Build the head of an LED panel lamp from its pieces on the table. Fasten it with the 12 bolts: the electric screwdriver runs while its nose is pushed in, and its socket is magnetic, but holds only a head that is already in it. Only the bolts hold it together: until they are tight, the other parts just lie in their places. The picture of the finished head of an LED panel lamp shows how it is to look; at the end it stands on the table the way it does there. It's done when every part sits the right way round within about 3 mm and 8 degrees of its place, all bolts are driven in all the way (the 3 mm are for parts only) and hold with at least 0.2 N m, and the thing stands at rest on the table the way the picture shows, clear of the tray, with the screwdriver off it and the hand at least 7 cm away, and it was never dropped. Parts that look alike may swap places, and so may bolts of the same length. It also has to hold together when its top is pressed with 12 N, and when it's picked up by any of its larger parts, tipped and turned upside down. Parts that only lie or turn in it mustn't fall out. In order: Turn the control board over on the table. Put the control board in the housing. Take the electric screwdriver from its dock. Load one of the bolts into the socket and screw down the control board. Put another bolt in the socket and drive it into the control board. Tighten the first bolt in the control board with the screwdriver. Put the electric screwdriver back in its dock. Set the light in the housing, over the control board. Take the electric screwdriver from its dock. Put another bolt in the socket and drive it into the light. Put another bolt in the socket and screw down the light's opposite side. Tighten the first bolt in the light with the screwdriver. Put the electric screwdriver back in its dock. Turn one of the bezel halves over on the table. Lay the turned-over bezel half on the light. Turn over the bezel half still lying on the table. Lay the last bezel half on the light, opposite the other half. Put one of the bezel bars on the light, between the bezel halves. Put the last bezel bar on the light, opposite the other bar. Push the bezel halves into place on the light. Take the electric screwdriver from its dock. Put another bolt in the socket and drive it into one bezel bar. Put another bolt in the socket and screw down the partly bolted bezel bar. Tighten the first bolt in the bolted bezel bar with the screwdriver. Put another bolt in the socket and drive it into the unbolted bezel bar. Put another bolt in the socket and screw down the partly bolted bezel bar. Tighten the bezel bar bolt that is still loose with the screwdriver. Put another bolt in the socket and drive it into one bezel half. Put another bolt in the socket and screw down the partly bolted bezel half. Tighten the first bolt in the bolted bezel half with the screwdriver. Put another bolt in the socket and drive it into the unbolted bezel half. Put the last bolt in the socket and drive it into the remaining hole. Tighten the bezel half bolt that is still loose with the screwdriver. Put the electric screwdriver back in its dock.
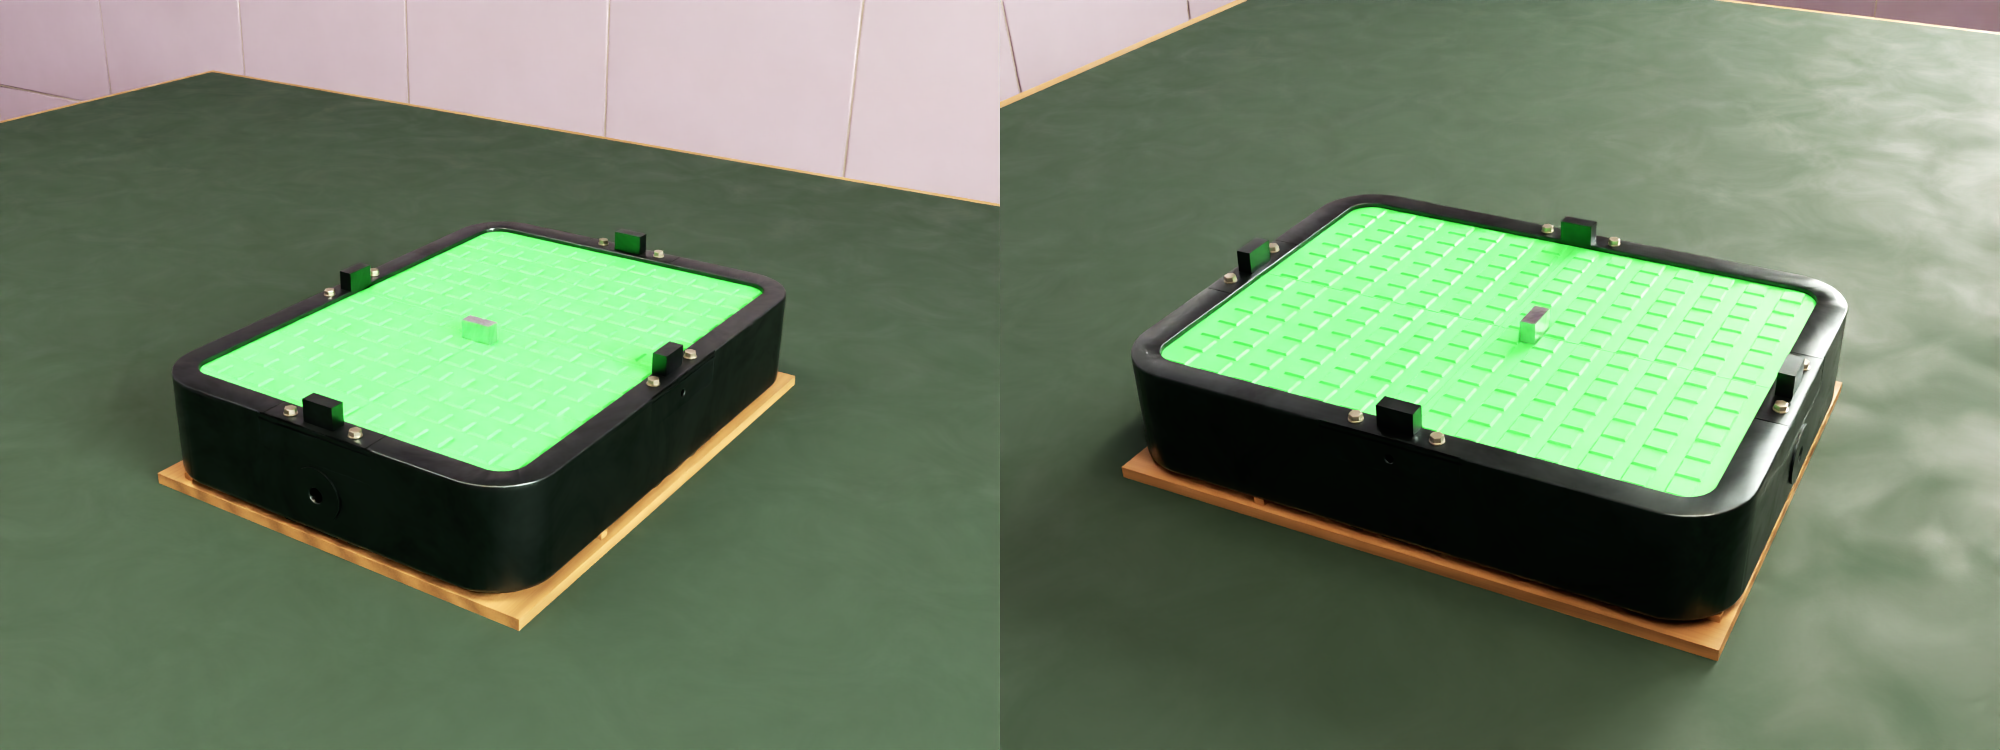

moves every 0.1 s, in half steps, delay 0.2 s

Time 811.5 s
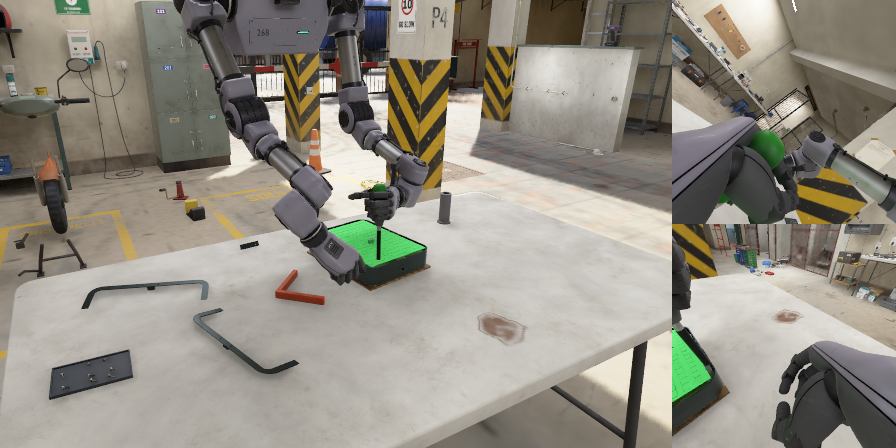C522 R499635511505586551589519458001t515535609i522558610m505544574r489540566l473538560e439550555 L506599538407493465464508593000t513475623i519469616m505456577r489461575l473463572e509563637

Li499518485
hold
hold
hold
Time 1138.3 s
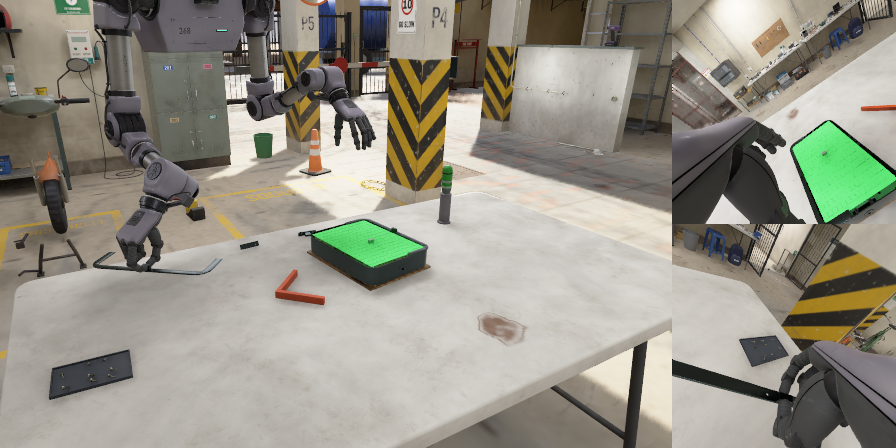C522 R384628502504600497449499414000t515537608i522556609m505545565r488542558l472539552e346563589 L502582624505600493439509579096t515513622i526394624m505394625r484394622l460398603e425562693

hold
hold
hold
hold
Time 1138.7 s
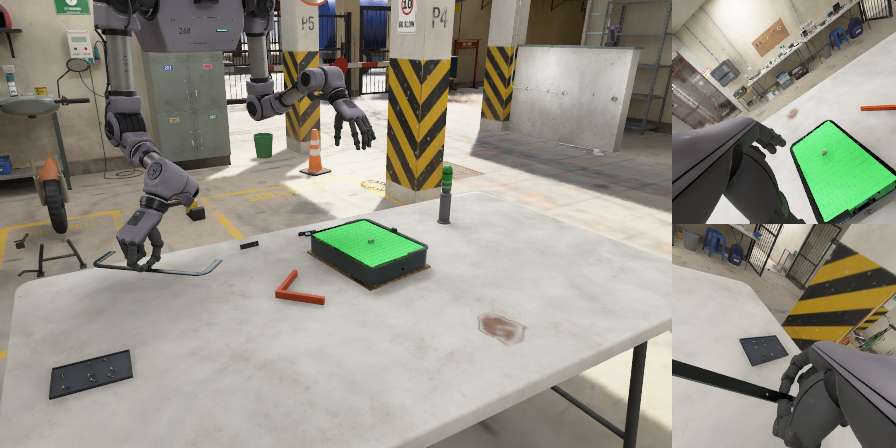C522 R384629502504600497449499414000t516538608i522556609m505545565r488542558l472539552e346563589 L502582624505600493439509579096t515513622i526394624m505394625r484394622l460398603e425562693

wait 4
B501502499
B504507496
B508515492
B513525487
B518533482
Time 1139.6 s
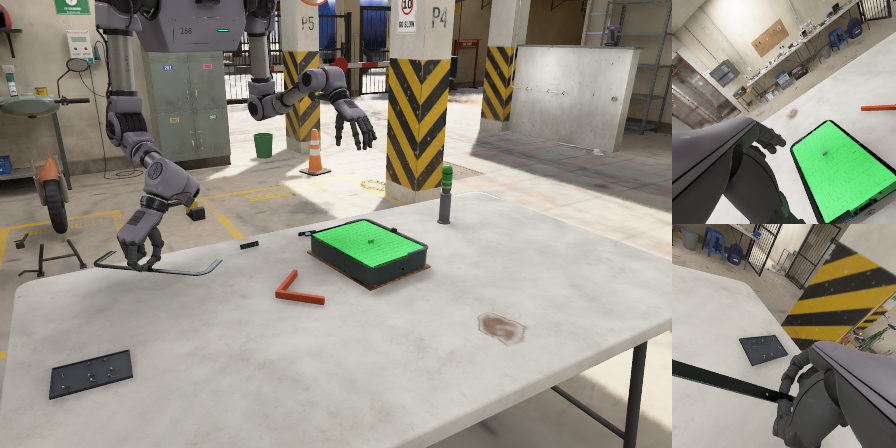C522 R385628503503600497448499414000t516538608i522556609m505545565r488542558l472539552e349563590 L504582623505600493440509580096t515513622i526394624m505394625r484394622l460398603e429562693

B522540477
B526547474
B529552471
B531557468
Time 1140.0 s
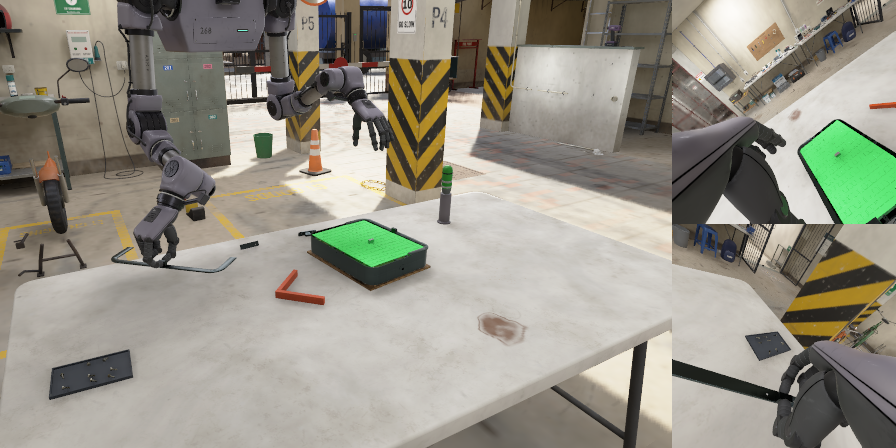C522 R394628509503600497443499418000t516538608i522556609m505545565r488542558l472539552e363563598 L521582621504600493445509583096t515513622i526394624m505394625r484394622l460398603e450562696

B533559467
B534560467
B534560466
B534560466
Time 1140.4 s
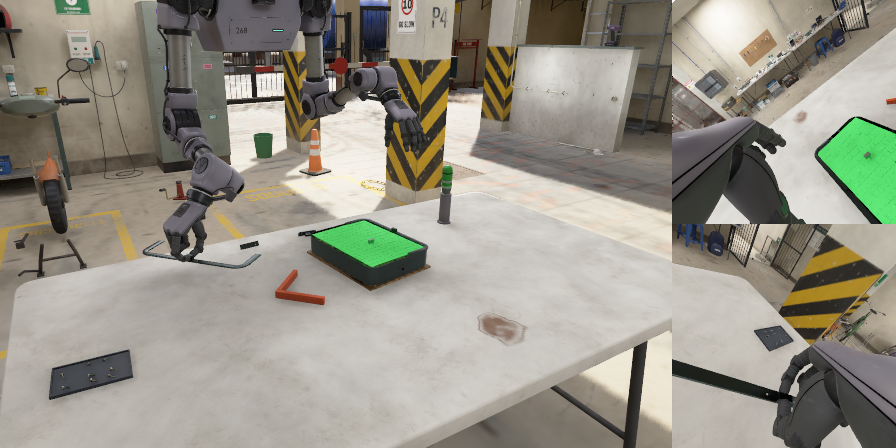C522 R409629517503600497435499424000t516537608i522556609m505545565r488542558l472539552e386563609 L546582617504600492454508588096t515513622i526394624m505394625r484394622l460398603e482562698

B532558468
B530554470
B528551471
B524543476
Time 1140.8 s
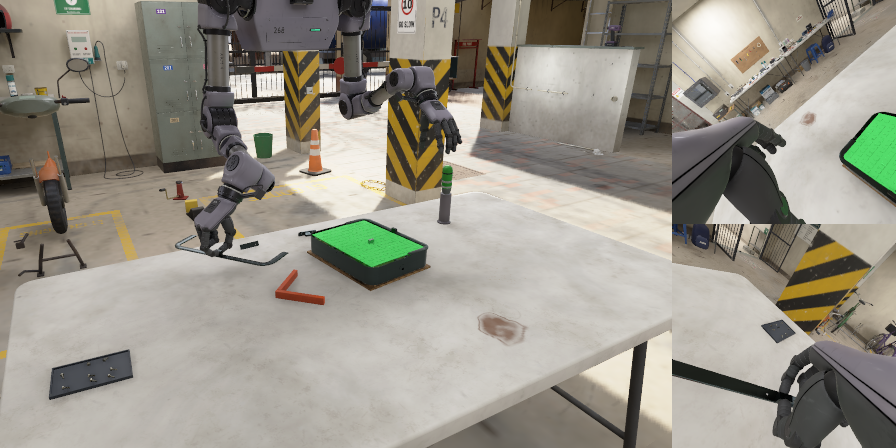C522 R424628524503600496428499430000t516538608i522556609m505545565r488542558l472539552e411563617 L570582610503600492462508592096t515513622i526394624m505394625r484394622l460398603e514562697

B520537480
B516530483
B512522487
B507513493
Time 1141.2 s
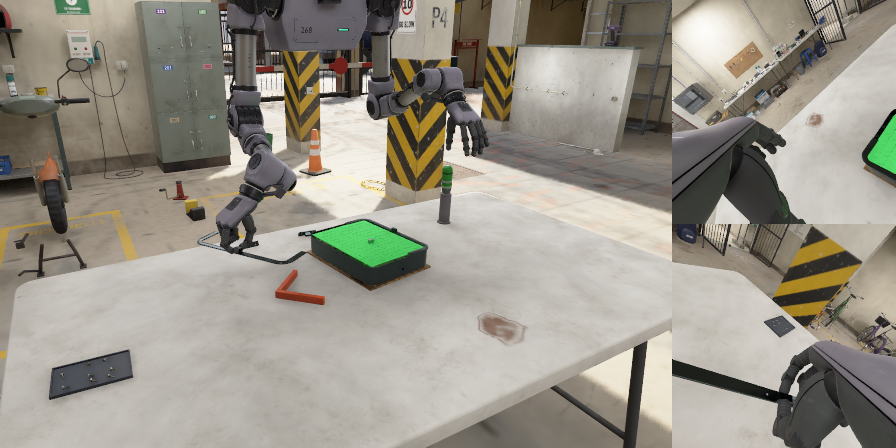C522 R435629527503600496424499435000t516538608i522556609m505545565r488542558l472539552e427563621 L586582604503600492468509594096t515513622i526394624m505394625r484394622l460398603e535562694

B503506497
B501506497
B502515492
B504526487
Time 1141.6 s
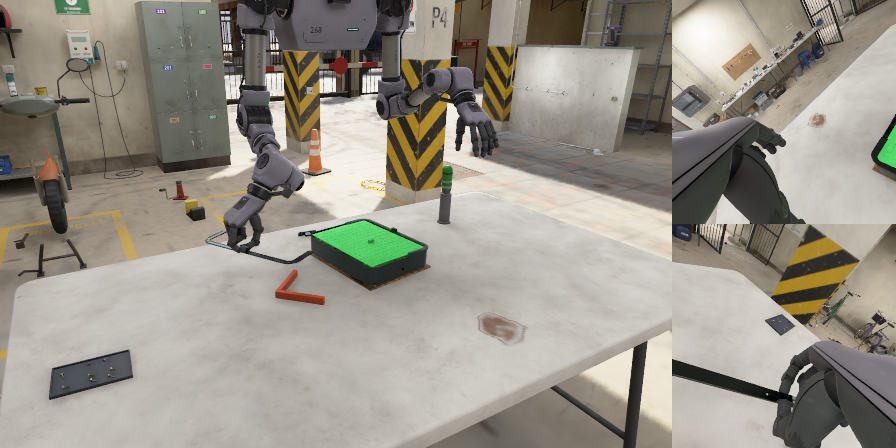C522 R436628528502600496423499436000t516538608i522556609m505545565r488542558l472539552e431563622 L589582602502600492470508595096t515513622i526394624m505394625r484394622l460398603e541562693

B506537482
B507545477
B508553473
B510558471
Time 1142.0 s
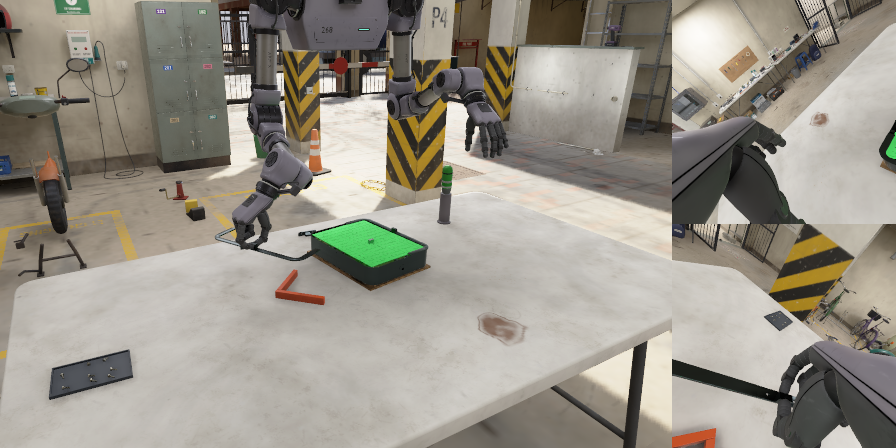C522 R443628535502600496420499440000t516538608i522556609m505545565r488542558l472539552e442563630 L599582601502600492475509596096t515513622i526394624m505394625r484394622l460398603e556562695

B511563468
B512566466
B512569465
B512568465
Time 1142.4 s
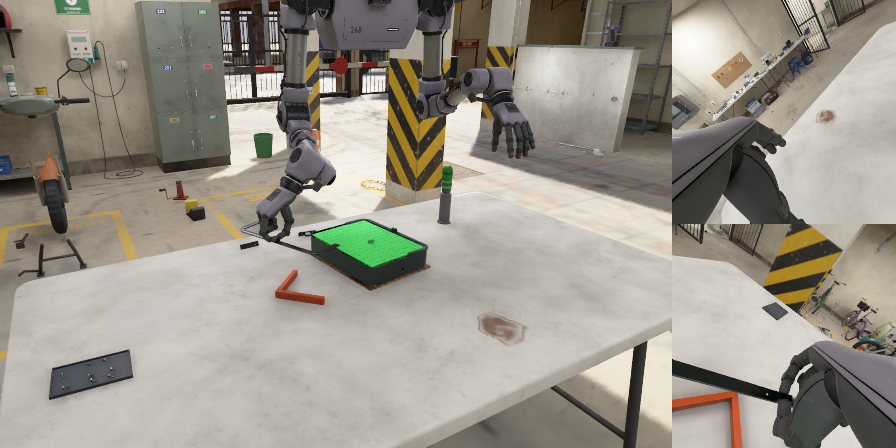C522 R457628547502600496415499448000t516538608i522556609m505545565r488542558l472539552e465563641 L619582598501600492484508598096t515513622i526394624m505394625r484394622l460398603e584562696

B512568465
B511566467
Rt502504499 B510562469
B509555472
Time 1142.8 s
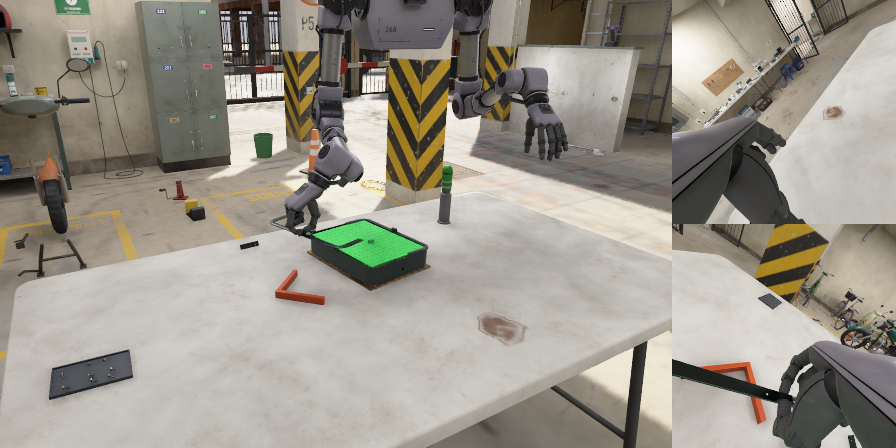C522 R474628558501600496410499457000t516538608i522556609m505545565r488542558l472539552e492563652 L640582593500600492494508599096t515513622i526394624m505394625r484394622l460398603e615562693

B508548475
B507541479
B505532483
B503522489
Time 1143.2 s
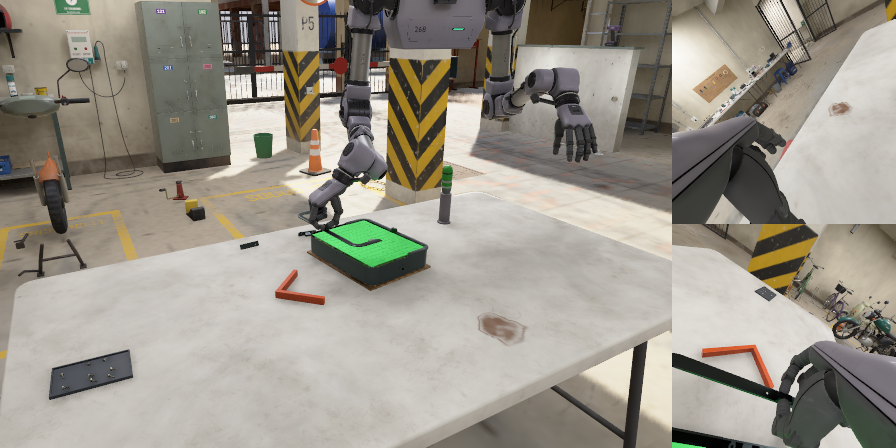C522 R488629566501600495407499464000t517538608i522556609m505545565r488542558l472539552e512563657 L656582588500600492502508600096t515513622i526394624m505394625r484394622l460398603e638562690

B502512494
Rt500504498
hold
hold
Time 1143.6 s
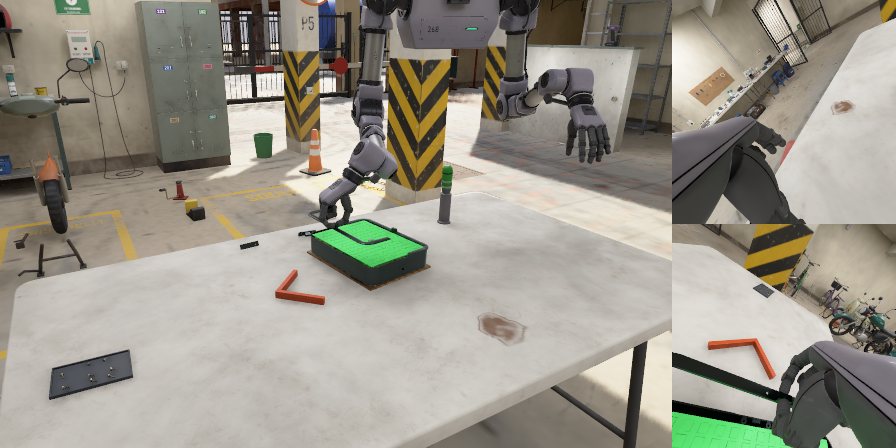C522 R492629568501600495406499466000t516538608i522556609m505545565r488542558l472539552e518563659 L660582586499600491504509600096t515513622i526394624m505394625r484394622l460398603e645562688

hold
hold
hold
hold
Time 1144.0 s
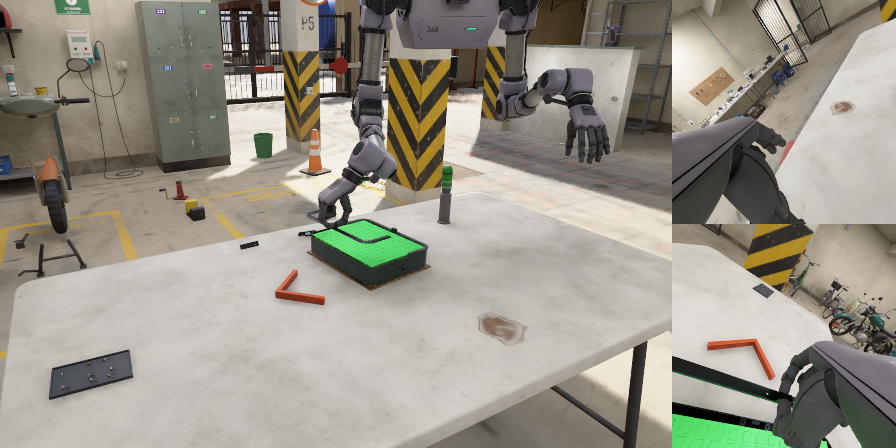C522 R491629568501600496406499466000t516538608i522556609m505545565r488542558l472539552e518563659 L660582586499600491504509600096t515513622i526394624m505394625r484394622l460398603e645562688

hold
hold
hold
hold
hold
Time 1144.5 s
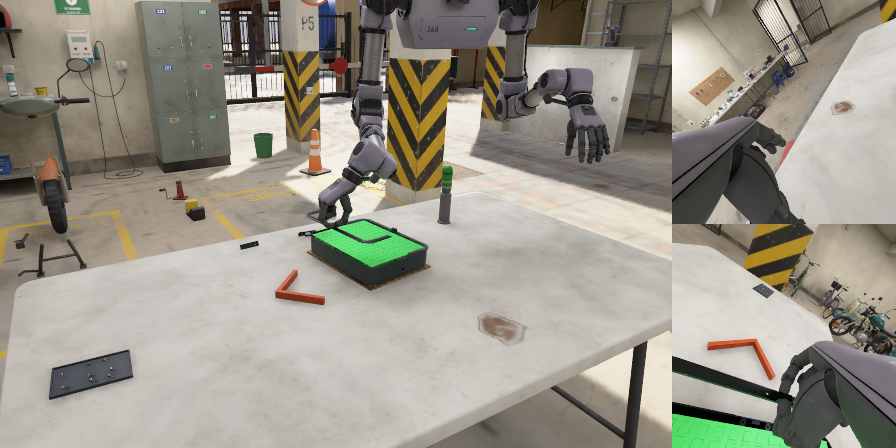C522 R491629568501600496406499466000t516538608i522556609m505545565r488542558l472539552e518563659 L660582586499600491504509600096t515513622i526394624m505394625r484394622l460398603e645562688

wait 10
R500504500
R502508500
R504518501
R508530502
R510538502
R508542502
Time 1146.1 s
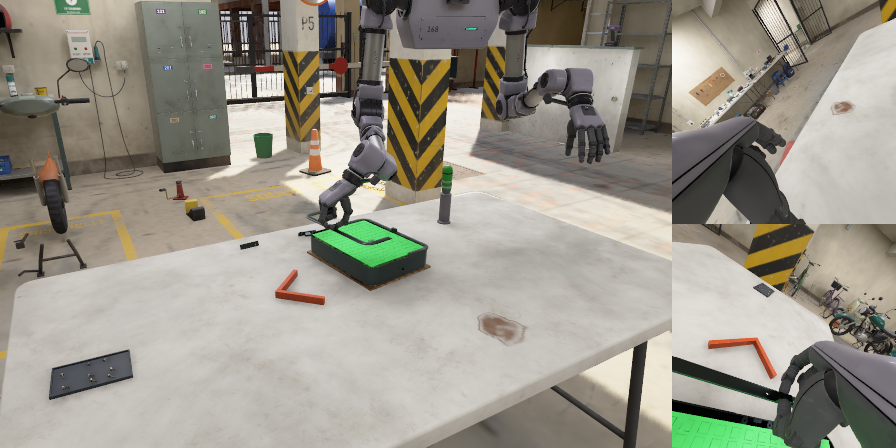C522 R492632568501600496406499466000t516538608i522556609m505545565r488542558l472539552e519563658 L660582586499600491504509600096t515513622i526394624m505394625r484394622l460398603e645562688

R508538502
R506528501
R506516501
R502506500
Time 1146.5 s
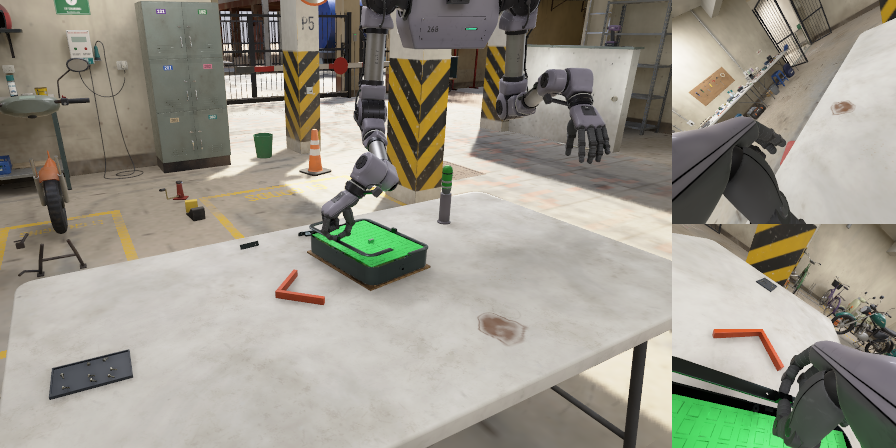C522 R494640568501600496406499466000t516538608i522556609m505545565r488542558l472539552e521564655 L660582586499600491504509600096t515513622i526394624m505394625r484394622l460398603e645562688

hold
hold
hold
hold
hold
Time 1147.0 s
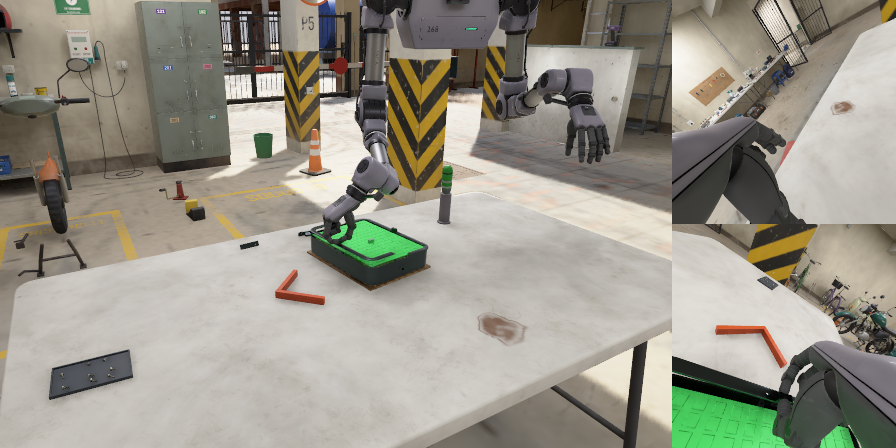C522 R494641568501600496406499466000t516538608i522556609m505545565r488542558l472539552e521564655 L660582586499600491504509600096t515513622i526394624m505394625r484394622l460398603e645562688

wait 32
Rt502504498
hold
Rt501504498
hold
hold
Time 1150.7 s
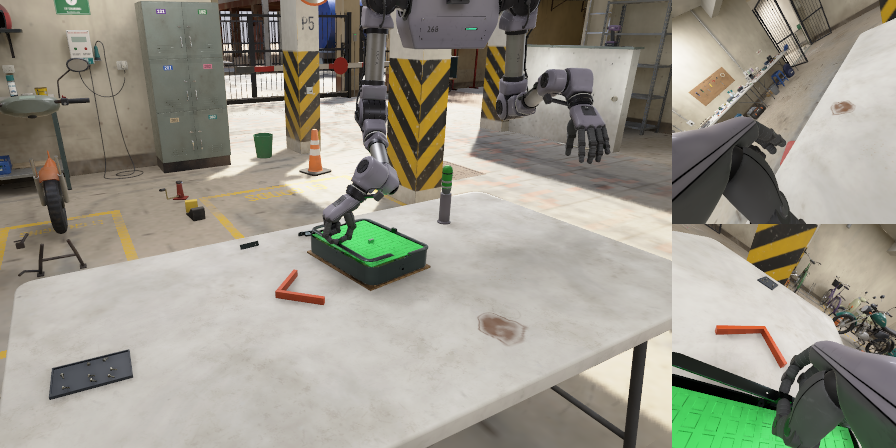C522 R494641568501600496406499466000t517538608i522556609m505545565r488542558l472539552e521564655 L660582586499600491504509600096t515513622i526394624m505394625r484394622l460398603e645562688

hold
hold
hold
hold
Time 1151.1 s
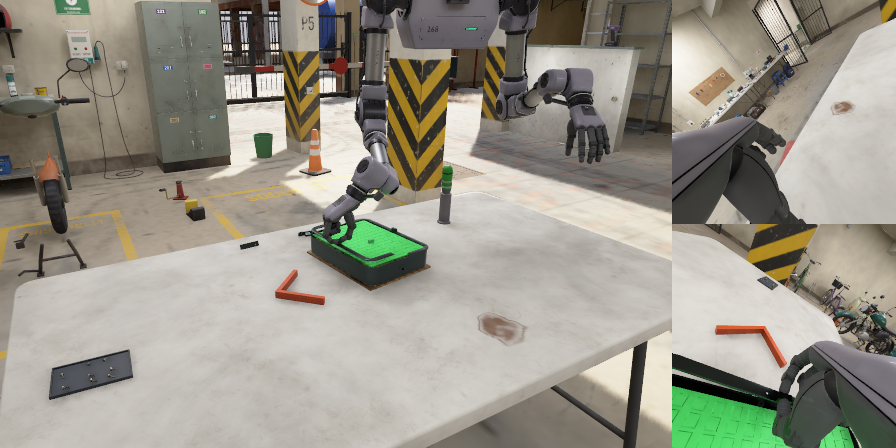C522 R494641568501600496406499466000t516538608i522556609m505545565r488542558l472539552e521564655 L660582586499600491504509600096t515513622i526394624m505394625r484394622l460398603e645562688

Ri500497498
hold
hold
hold
hold
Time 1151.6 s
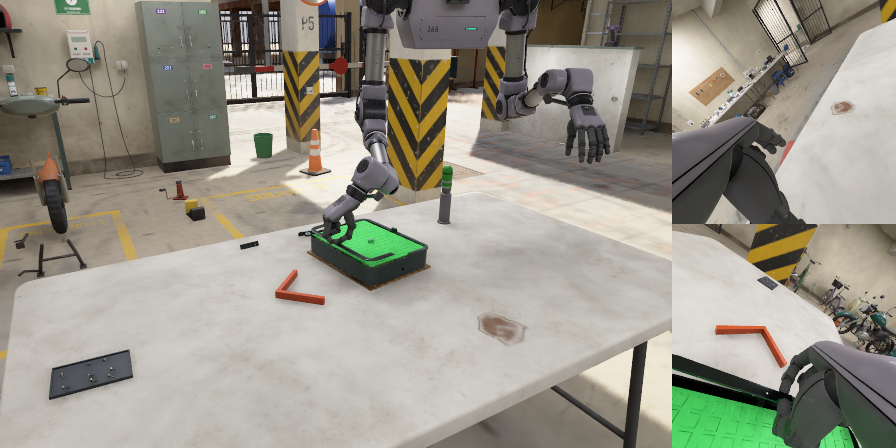C522 R494641568501600496406499466000t516538608i522556609m505545565r488542558l472539552e521564655 L660582586499600491504509600096t515513622i526394624m505394625r484394622l460398603e645562688

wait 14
R500502500
R498504500502498500500
R496508499
R496514501504498501500
R497516503
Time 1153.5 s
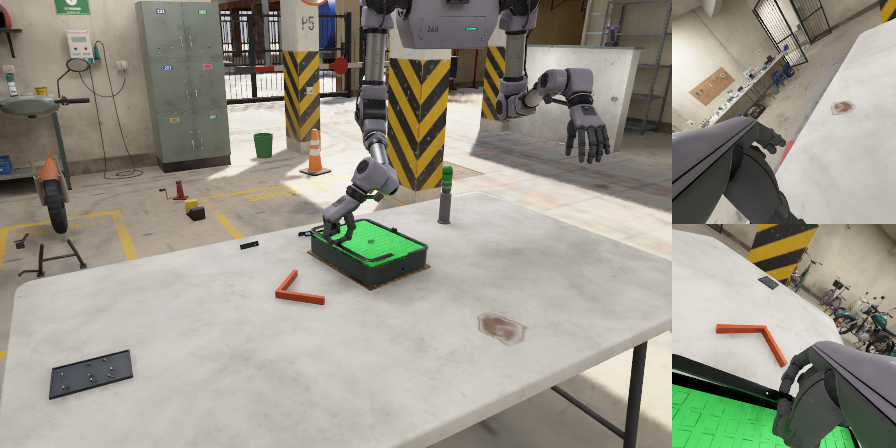C522 R494642568501600496406499465000t516538608i522556609m505545565r488542558l472539552e521563655 L660582586499600491504509600096t515513622i526394624m505394625r484394622l460398603e645562688

R500514500
R500510500500498498500
R500506500
R500502502500500500500
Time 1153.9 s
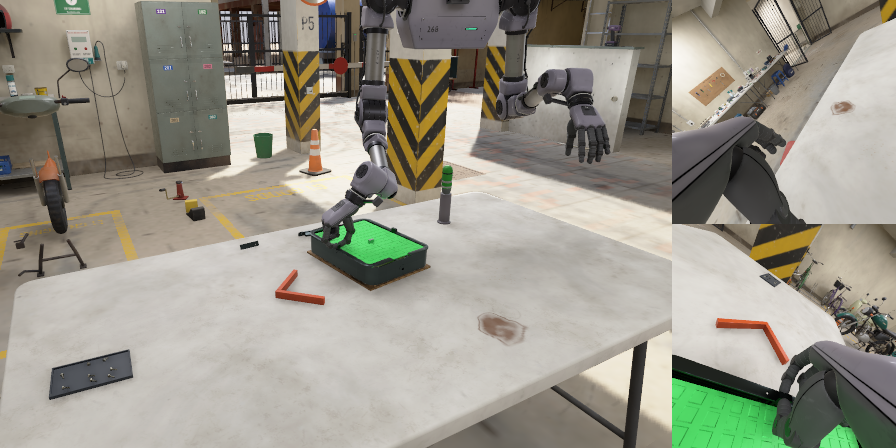C522 R494645568501600498407500464000t516538608i522556609m505545565r488542558l472539552e521563653 L660582586499600491504509600096t515513622i526394624m505394625r484394622l460398603e645562688

R500500500
hold
hold
hold
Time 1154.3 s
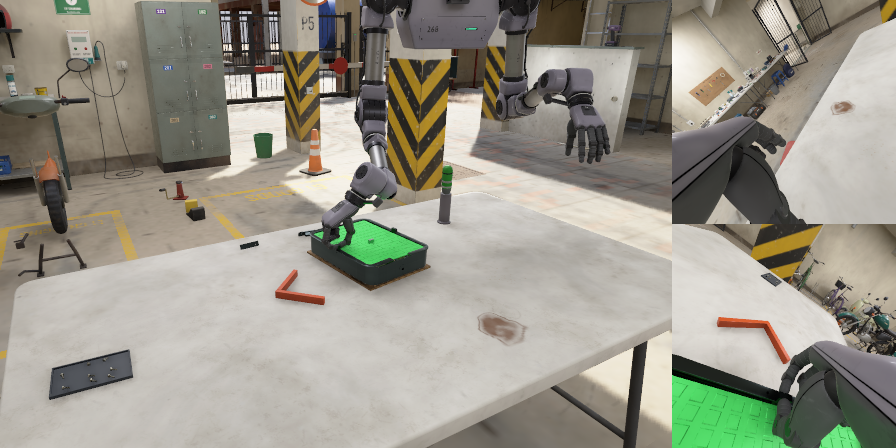C522 R493645569501600498407500464000t516538608i522556609m505545565r488542558l472539552e521563653 L660582586499600491504509600096t515513622i526394624m505394625r484394622l460398603e645562688

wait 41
R500502500 L500502500
R500504500 L500504500
hold
hold
hold
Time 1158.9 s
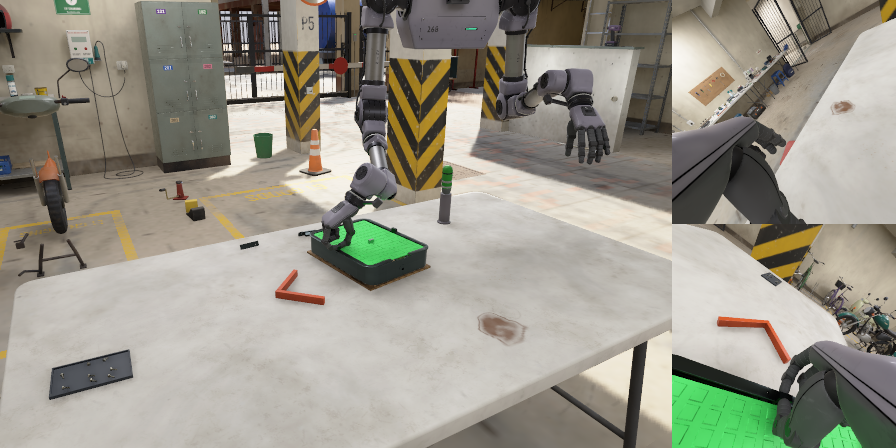C522 R493646569501600498407500464000t516538608i522556609m505545565r488542558l472539552e521563653 L660582586499600492504508600096t515513622i526394624m505394625r484394622l460398603e645562689

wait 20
Rt500503498
hold
hold
Ri500497499
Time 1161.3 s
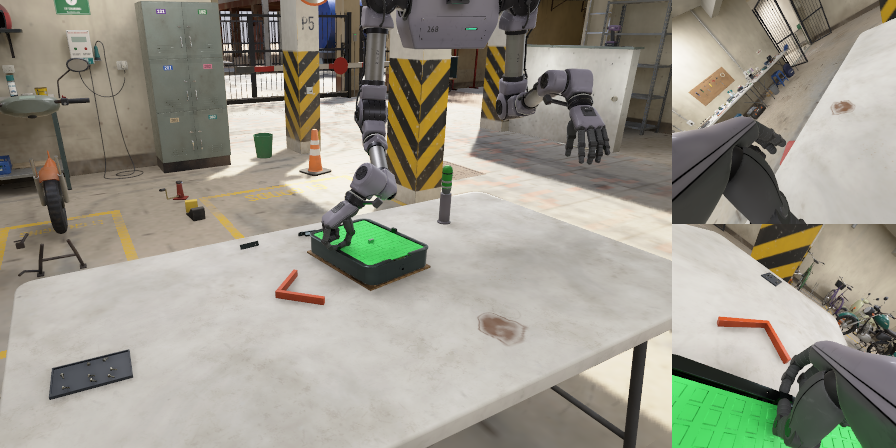C522 R493646569501600498407500464000t516538608i522556609m505545565r488542558l472539552e521563653 L660582586499600491504509600096t515513622i526394624m505394625r484394622l460398603e645562689

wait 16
Ri500496498
hold
hold
Rt501504499
hold
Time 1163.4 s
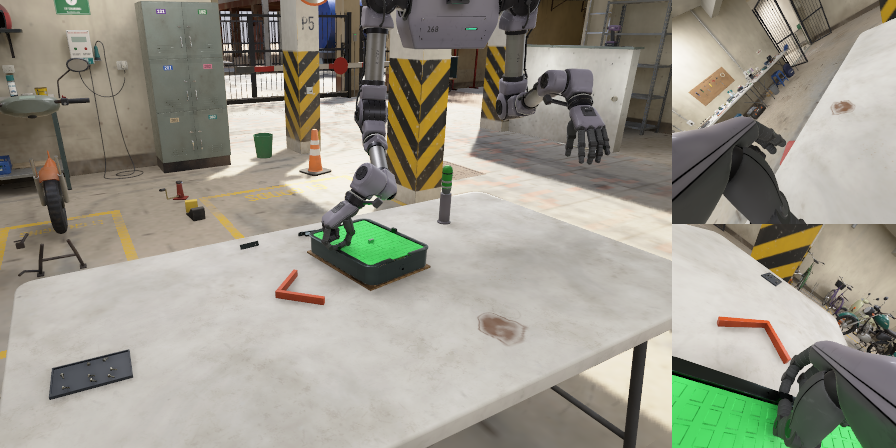C522 R493646569501600498407500464000t515538608i522556609m505545565r488542558l472539552e521563653 L660582586499600491504509600096t515513622i526394624m505394625r484394622l460398603e645562689

hold
hold
Rt501502499i500498499
Rt500500499i500499500
Rt500499500i500501500
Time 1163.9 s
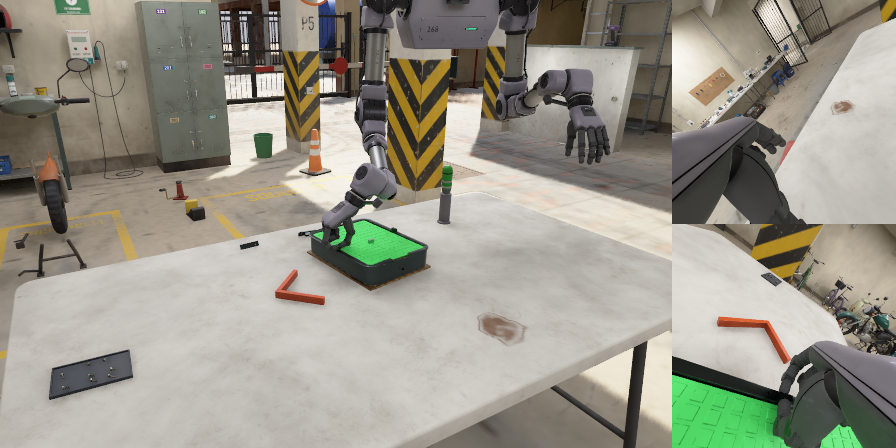C522 R493646569501600498407500464000t516538608i522556609m505545565r488542558l472539552e521563653 L660582586499600491504509600096t515513622i526394624m505394625r484394622l460398603e645562689

hold
Rt500499500i500502500
Rt500499500
Rt500497500i500503500
Ri500502500
Rm500499503r500499503l500499502
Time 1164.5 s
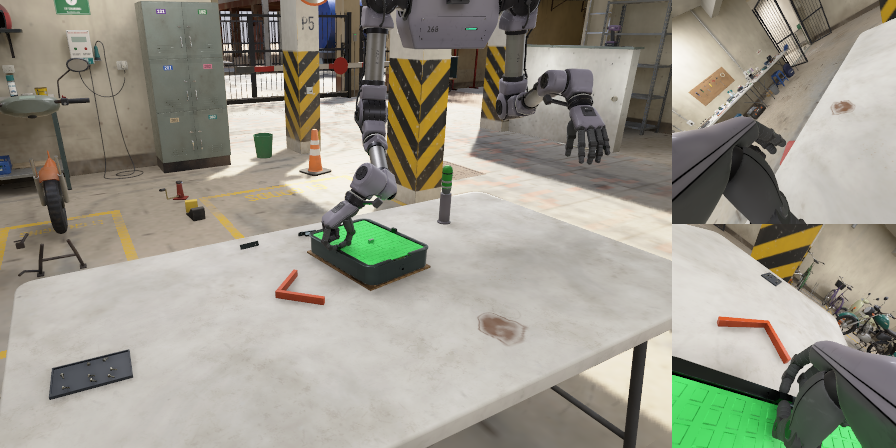C522 R493646569501600498407500464001t515535608i522559609m505545565r488542558l472539552e521563653 L660582586499600491504509600096t515513622i526394624m505394625r484394622l460398603e645562689

Rt500499500m500499506r500499505l500499504
Rt500497500i500503500m500500506r500499506l500499505
Rt500497500m500500505r500499505l500499504
Rm500500504l500499503
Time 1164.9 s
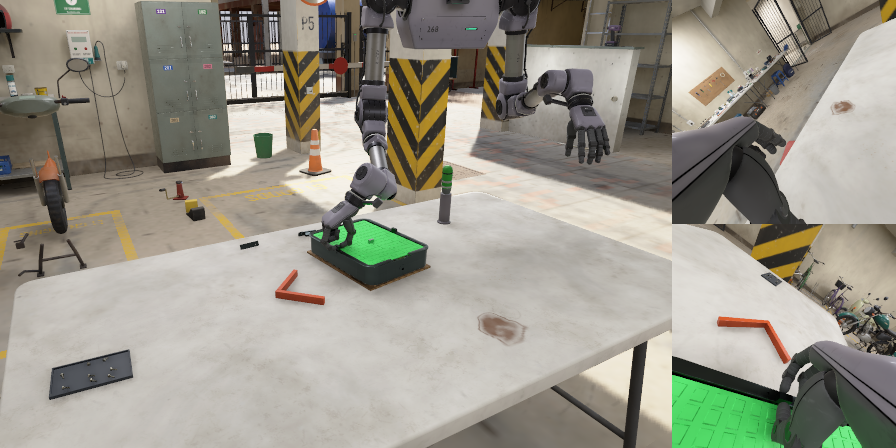C522 R493646569501600498407500464004t515533608i522560609m505544570r489541562l473538556e521563653 L660582586499600491504509600096t515513622i526394624m505394625r484394622l460398603e645562689

hold
R500498500r500500501
R500494500
R500486502
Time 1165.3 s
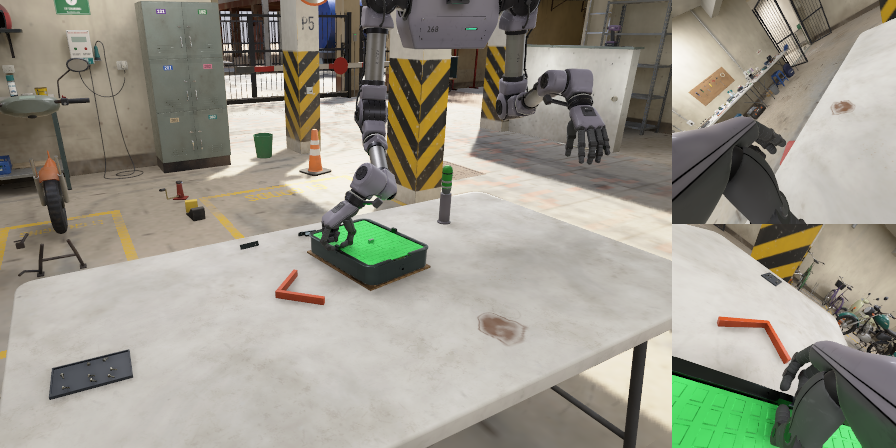C522 R493646569501600498407500464008t515531608i522563609m505544574r489540565l473537559e521563653 L660582586499600491504509600096t515513622i526394624m505394625r484394622l460398603e645562689

R500476502
R500470500
R500468498
R500476500
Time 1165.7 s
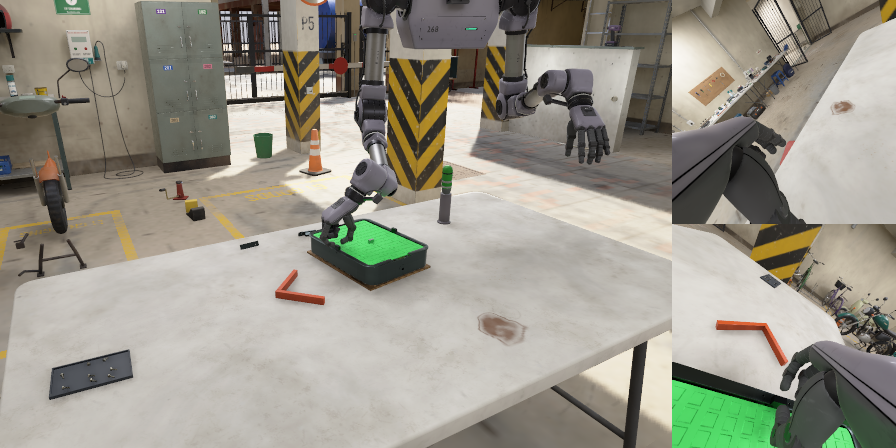C522 R493641569501600498407500464008t515530608i522563609m505544574r489540566l473537559e520563655 L660582586499600491504509600096t515513622i526394624m505394625r484394622l460398603e645562689

R500488500
hold
hold
hold
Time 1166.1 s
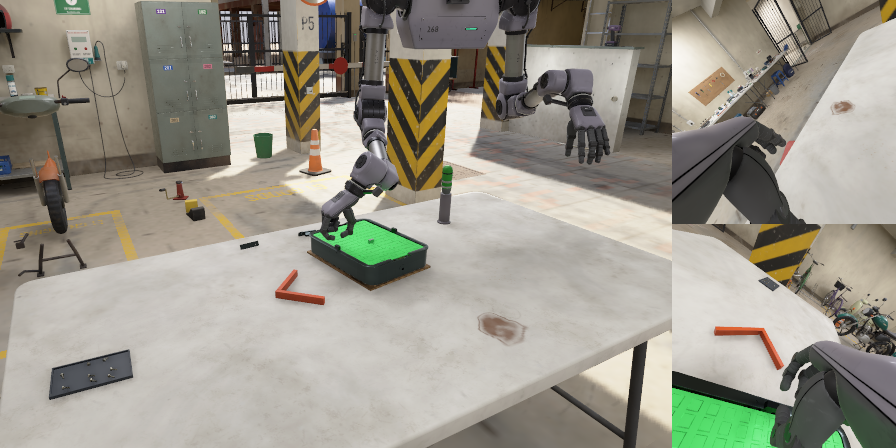C522 R493638569501600498407500464008t515530608i522563609m505544574r489540566l473537559e520563656 L660582586499600491504509600096t515513622i526394624m505394625r484394622l460398603e645562689

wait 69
Lm500501500
Lm500515500r501508501l500502501
Lm500547485r503538496l504521507
Li500501500m500554465r505562470l511551498
Lm500539454r504551450l512560470
Lm500516466r501523456l507538452
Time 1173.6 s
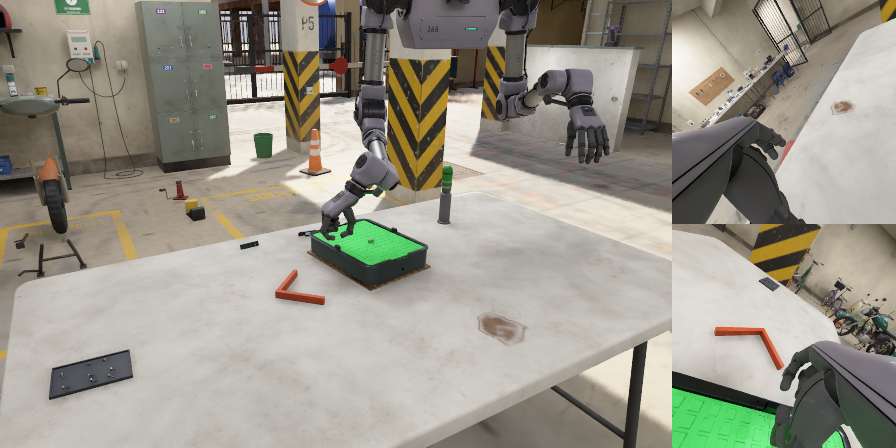C522 R493638569501600498407500464008t515530608i522563609m505544574r489540566l473537559e520563656 L660582586499600491504509600085t515513622i526395624m505430617r486423621l463413609e645562689

Lr500503475l502511464
Lm500501495r500500491l499499484
Lr500500496l500499495
hold
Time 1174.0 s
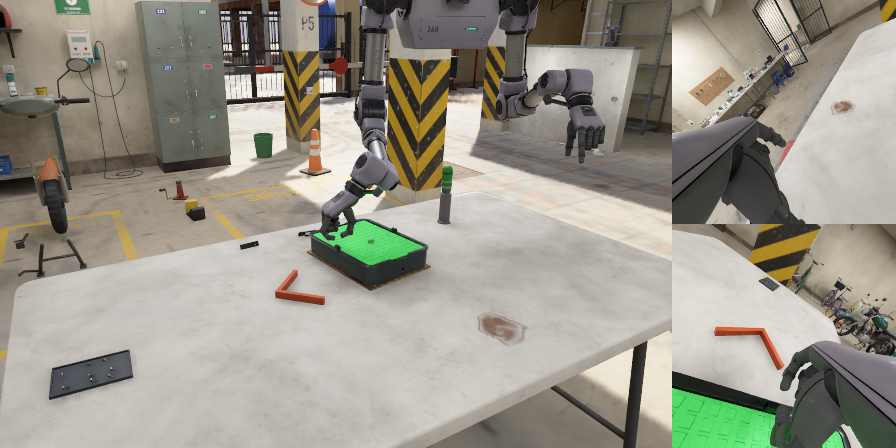C522 R493638569501600498407500464008t515530608i522563609m505544574r489540566l473537559e520563656 L660582586499600491504509600072t515513622i526396624m505457575r489460569l473463563e645562689

hold
hold
R500496500500498500500 L500502502t500497501i500502501
R502492499500494500500 L497506503500504500500
R508484500500488500500 L494514507500508500500t500494502i500505501
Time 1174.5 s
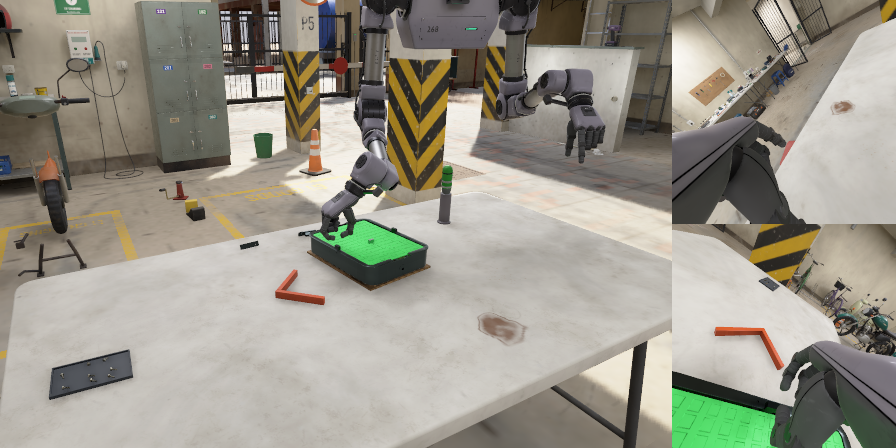C522 R494638569501600498407500464008t515530608i522563609m505544574r489540566l473537559e520564656 L660582586499600491504509600071t515512623i526396625m505456574r489460566l473462560e645562689

R516476500500482502500 L491522510500512498500
R522466501500474502500 L488530514502516499500t500494501i500503500
R525458500498468501500 L484536517502520500500t500498500i500501500
R527454500498464501500 L483540519502524500500t500492501i500508501m500500499r500500499l500500499
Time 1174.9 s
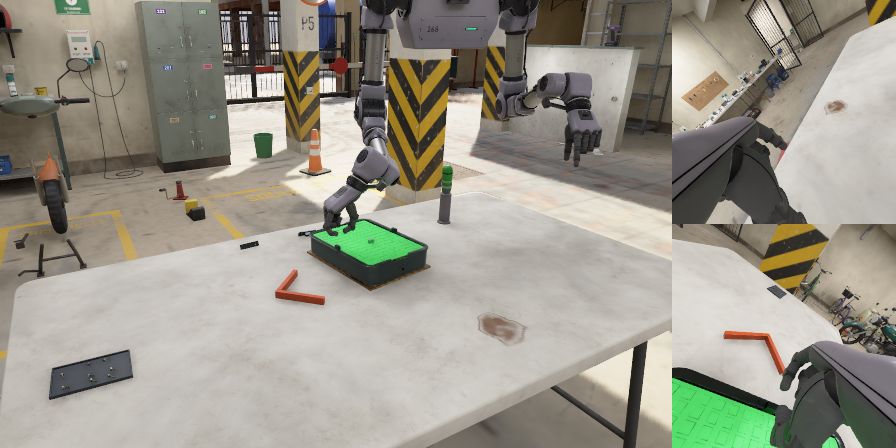C522 R497633568500600498412499452008t515530608i522563609m505544574r489540566l473537559e520564661 L658587588500600492512508599062t515506625i525401626m505456574r489460566l473462560e645561692

R527452500498462501500 L483542520502524499500t500482502i499519502m500500497r500500497l500500497
R527454500498462500500 L483542520502524499500t500479501i498521501m500500497r500500497
R525454500498462500500 L481544520502524500500t500475499i498524499m500500497r500500497l500500497
R529454501498464501500 L481544520502524500500t500486498i499513498m500500497r500500497l500500498
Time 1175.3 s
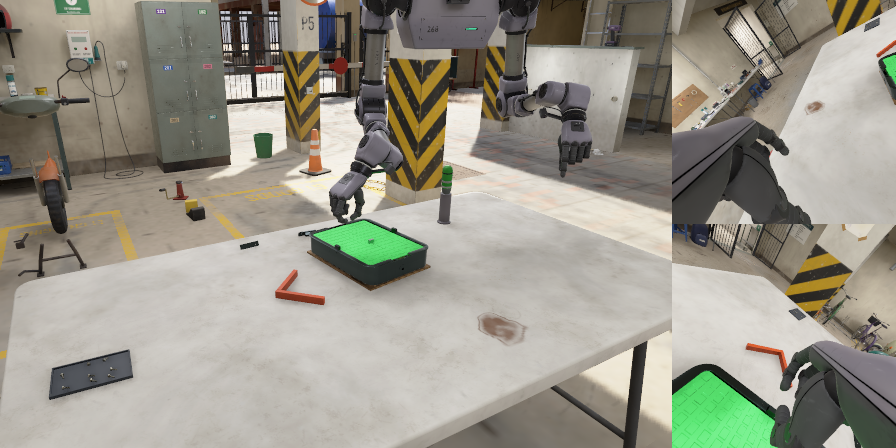C522 R502622568500600496429497430008t515530608i522563609m505544574r489540566l473537559e521563669 L654596593499600494530506595036t515489626i524419627m505456572r489460564l473462557e646560696

R529454501498464501500 L482544522502524499500t500511499i501489499m500500503r500500503l500500503
R529454501500462502500 L480544522500524498500t500505499i501495499
R527454500500462500500 L481542520500522500500t500505499i501496499
R527452498498464500500 L481542520502522500500t500498500i500502500
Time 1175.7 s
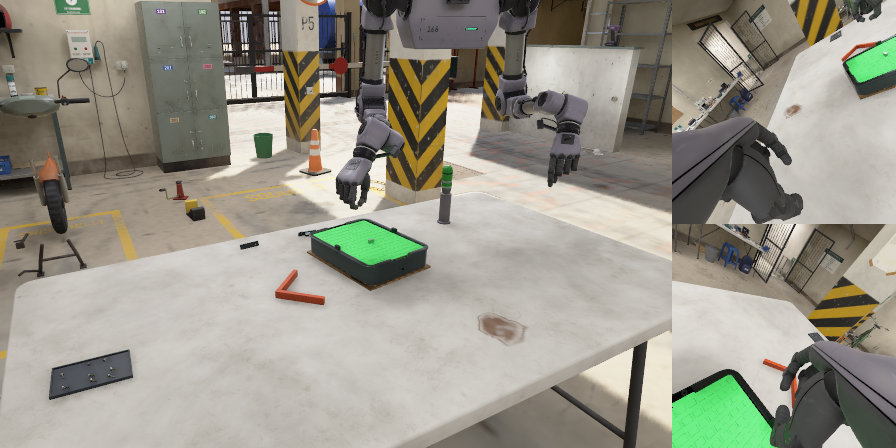C522 R508612568500600495451495413008t515530608i522563609m505544574r489540566l473537559e521562674 L650605597499600495546504588031t515485625i523422626m505457573r489460565l473463559e646559698

R528452496498462500500 L479544520502524499500t499503500i500497500
R528452496498462501500 L478544521502524499500t499500500i500500501
R527452498498462501500 L481544520502524500500t500499500i500501500
R529454499500464500500 L485542521502524500500t500495500i499504500
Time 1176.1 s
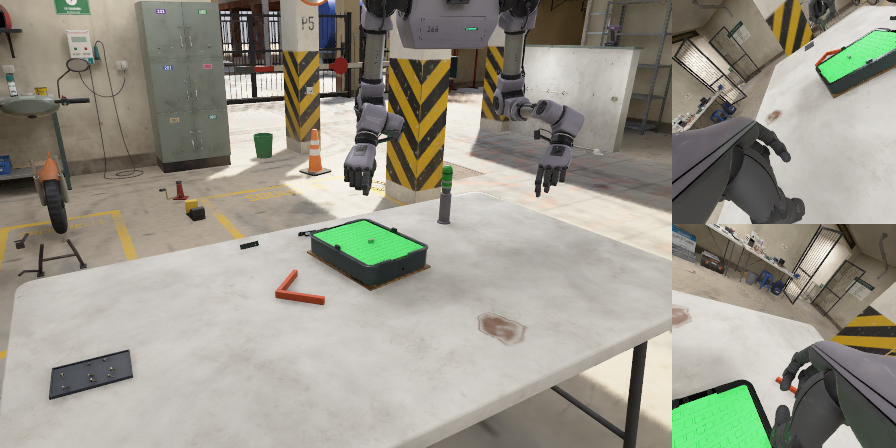C522 R514602568500600493477493403008t515530608i522563609m505544574r489540566l473537559e520562676 L646615602499600497561503579030t515485625i523422626m505456574r489460566l473462560e644560699

R527452498500462500500 L480544522502524499500i500504499
R527452498498462500500 L478544521502524499500t501489498i499511498m500500498r500500498l500500498
R527452498498462500500 L481542520502524499500t502480495i499520495m500500497r500500497
R529452499498462500500 L485542519502524499500t502473492i498526492m500500497r500500497l500500497
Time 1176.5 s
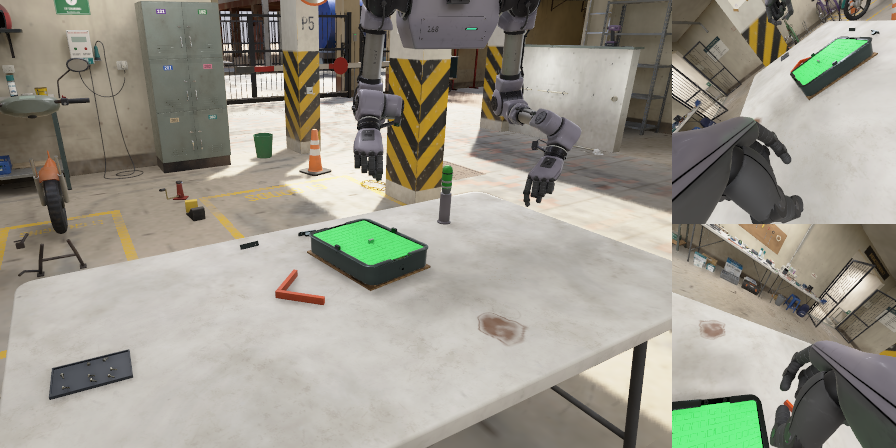C522 R520592568501600492504492400008t515530608i522563609m505544574r489540566l473537559e517562675 L642624606499600499574501567020t515478624i523429625m505456574r489460566l473462559e642560697

R527452498500464502500 L484540515502524499500t501479493m500500497r500500497
R520462501500472500500 L485532513502518500500t498515504i501485505m500500503r500500503l500500502
R511480498500486498500 L492516506
R502496500
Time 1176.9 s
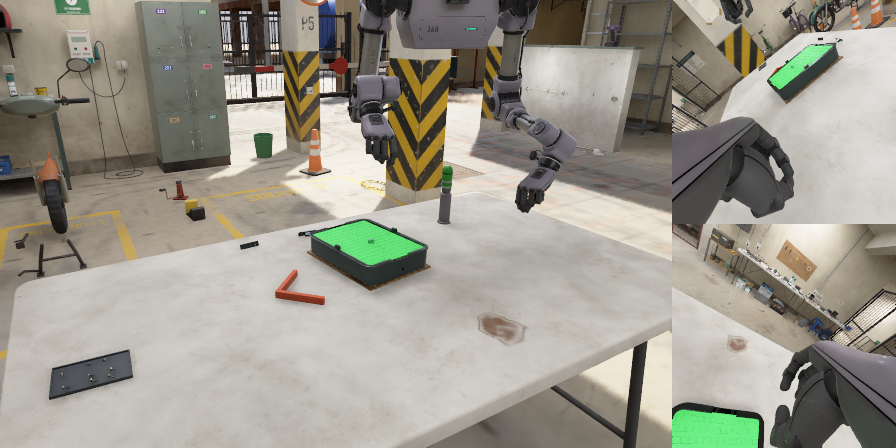C522 R526582567502600491529491405008t515530608i522563609m505544574r489540566l473537559e514562670 L638632610500600500584500554000t516460620i521446621m505456571r489460563l473462557e640561695

R500500500500500500500 Lt500506501
hold
Li500499500
hold
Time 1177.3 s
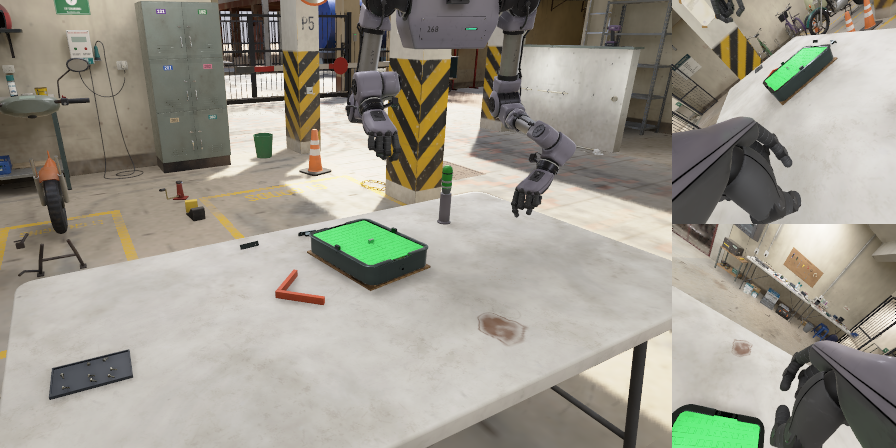C522 R526582567503600491531491405008t515530608i522563609m505544574r489540566l473537559e513562670 L638633610500600500584500554018t515477624i522431626m505456574r489460566l473462559e640561694

hold
B500499500
B499495500
B497488500
B495481500
B493474500
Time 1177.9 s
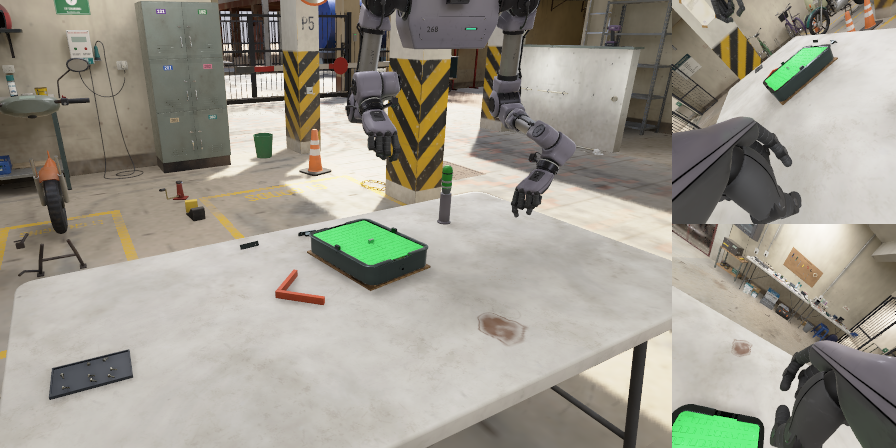C522 R525582567503600491531491405008t515530608i522563609m505544574r489540566l473537559e511562670 L637633610500600500584500554018t515477624i523430626m505456574r489460566l473462559e638561695

B492469500
B491463500
B490457500
B488451500
